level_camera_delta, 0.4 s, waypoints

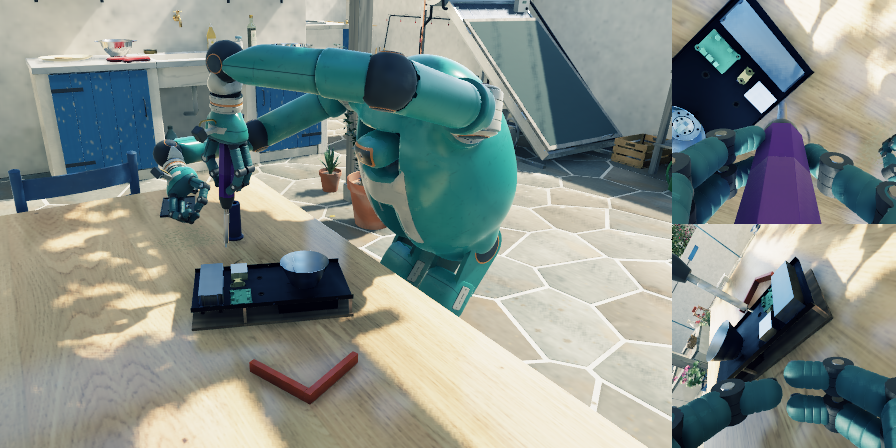R -318 474 1155, 47 38 -80, -69 72 -6, 1, tips 0 -10 129, 12 8 130, -12 9 131. L -212 346 1005, -8 99 8, -83 -11 55, 23, tips 0 20 145, 12 -21 146, -12 -20 146. Base. Camera 590, 1 39 92, 100 -1 0

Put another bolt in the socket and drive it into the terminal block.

R460510590546513496506t500498500i500503500m500503500 L528534458493500488485t500486495i500511496m500511496
